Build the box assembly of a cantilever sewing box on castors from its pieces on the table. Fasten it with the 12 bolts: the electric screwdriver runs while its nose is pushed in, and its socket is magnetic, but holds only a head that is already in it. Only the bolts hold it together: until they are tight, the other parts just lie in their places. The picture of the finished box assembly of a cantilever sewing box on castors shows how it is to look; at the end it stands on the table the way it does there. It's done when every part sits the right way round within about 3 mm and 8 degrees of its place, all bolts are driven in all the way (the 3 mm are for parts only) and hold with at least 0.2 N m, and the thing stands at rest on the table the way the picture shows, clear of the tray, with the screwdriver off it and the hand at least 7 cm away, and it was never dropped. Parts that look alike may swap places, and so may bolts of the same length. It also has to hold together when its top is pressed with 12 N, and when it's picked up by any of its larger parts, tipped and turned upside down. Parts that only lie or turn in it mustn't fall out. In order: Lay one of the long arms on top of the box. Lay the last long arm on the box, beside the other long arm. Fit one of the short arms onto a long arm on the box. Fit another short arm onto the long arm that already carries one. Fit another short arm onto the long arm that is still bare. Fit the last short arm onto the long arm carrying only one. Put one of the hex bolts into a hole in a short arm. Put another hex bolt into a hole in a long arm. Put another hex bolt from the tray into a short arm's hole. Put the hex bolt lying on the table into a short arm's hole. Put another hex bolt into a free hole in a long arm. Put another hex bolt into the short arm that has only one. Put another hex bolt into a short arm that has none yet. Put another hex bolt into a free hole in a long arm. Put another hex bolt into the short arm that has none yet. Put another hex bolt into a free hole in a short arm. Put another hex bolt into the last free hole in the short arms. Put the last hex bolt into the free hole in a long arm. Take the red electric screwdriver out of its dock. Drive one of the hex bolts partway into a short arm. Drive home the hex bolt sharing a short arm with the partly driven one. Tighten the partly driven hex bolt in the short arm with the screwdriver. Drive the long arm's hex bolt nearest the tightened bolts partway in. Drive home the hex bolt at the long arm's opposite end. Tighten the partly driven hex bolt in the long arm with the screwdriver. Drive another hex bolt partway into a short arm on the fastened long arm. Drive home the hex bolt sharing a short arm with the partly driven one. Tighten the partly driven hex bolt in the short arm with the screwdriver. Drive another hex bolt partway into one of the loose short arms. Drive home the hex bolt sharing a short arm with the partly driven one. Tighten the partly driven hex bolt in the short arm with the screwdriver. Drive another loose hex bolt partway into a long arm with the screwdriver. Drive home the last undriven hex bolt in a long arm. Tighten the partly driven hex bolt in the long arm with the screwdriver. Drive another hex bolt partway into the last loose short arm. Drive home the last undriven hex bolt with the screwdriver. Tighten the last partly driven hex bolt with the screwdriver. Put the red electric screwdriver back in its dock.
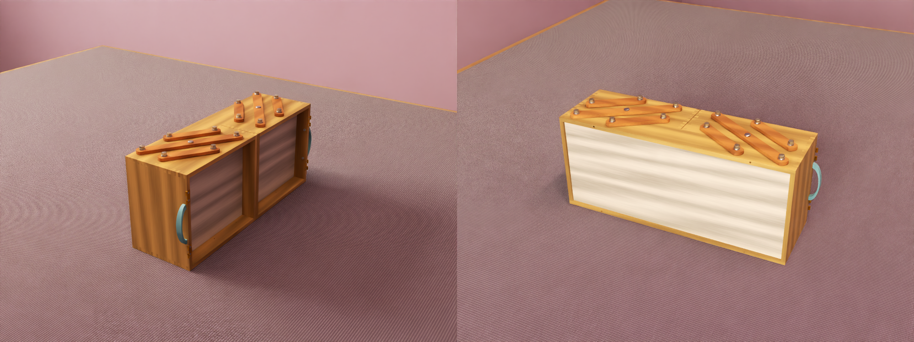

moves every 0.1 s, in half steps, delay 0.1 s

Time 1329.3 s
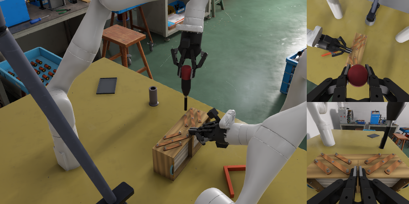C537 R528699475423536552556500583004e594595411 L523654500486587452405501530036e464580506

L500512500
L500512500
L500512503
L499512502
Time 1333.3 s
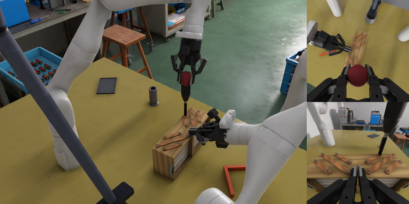C537 R528699475423536552556500583004e594595411 L523660501486587452405502530036e464580507

hold
hold
hold
hold
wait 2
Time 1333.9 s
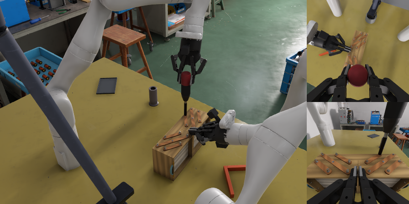C537 R528699475423536552556500583004e594595411 L523660501486587452405502530036e464580507

hold
hold
hold
hold
hold
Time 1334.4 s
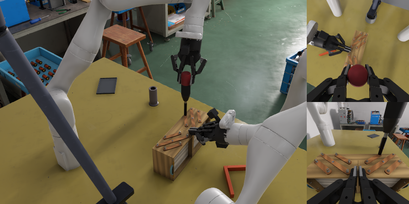C537 R528699475423536552556500583004e594595411 L523660501486587452405502530036e464580507

hold
hold
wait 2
R501508498
R500510497
